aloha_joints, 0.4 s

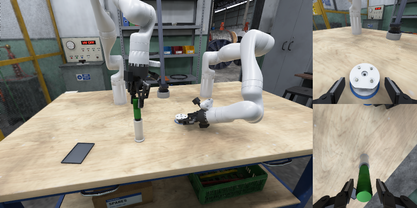R joints 1 31 -28 93 26 61 82, 520 -214 192, 8 -13 -99, 87 50 0, 51. L joints 3 76 -20 68 -27 85 142, 418 35 28, -73 -53 -42, -59 81 0, 82. Camera 1072 -216 415, -91 13 -40, 16 99 -2
[0.050, 1.323, -0.349, 1.180, -0.476, 1.485, 2.479, 0.96, 0.011, 0.534, -0.496, 1.620, 0.446, 1.071, 1.427, 0.59]

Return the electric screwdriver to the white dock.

[0.035, 1.216, -0.348, 1.161, -0.452, 1.552, 2.419, 0.96, -0.004, 0.484, -0.518, 1.536, 0.405, 1.196, 1.478, 0.59]
